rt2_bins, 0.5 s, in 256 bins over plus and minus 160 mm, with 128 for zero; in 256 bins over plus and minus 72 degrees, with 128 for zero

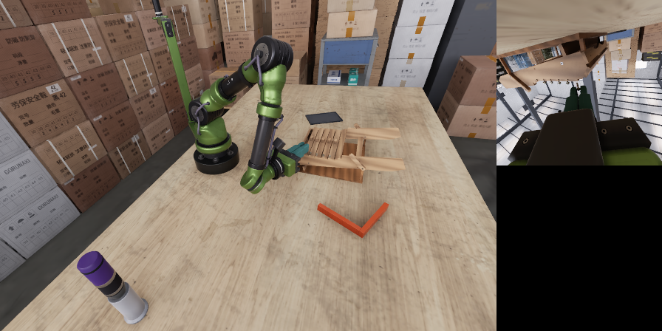R 241 -211 93, 95 30 0, -30 95 1, 6. Camera -134 -724 504, 27 76 -60, 91 -40 -10

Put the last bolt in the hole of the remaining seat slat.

0 127 128 126 128 128 128 255
